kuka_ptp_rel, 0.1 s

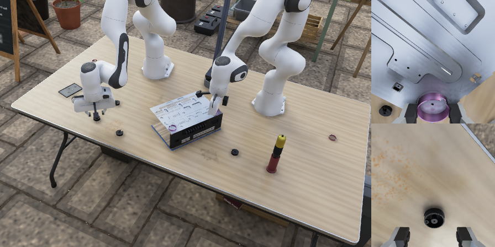R joints 0 26 -4 129 4 25 -48, 593 -408 58, 0 -1 -100, 65 -76 0, 56. L joints 26 -6 12 164 3 21 -49, 343 143 122, 0 0 -100, -99 -11 0, 36. Camera 1611 505 1215, -68 -28 -68, -42 91 5

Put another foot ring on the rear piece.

L: GRIP(48.2)
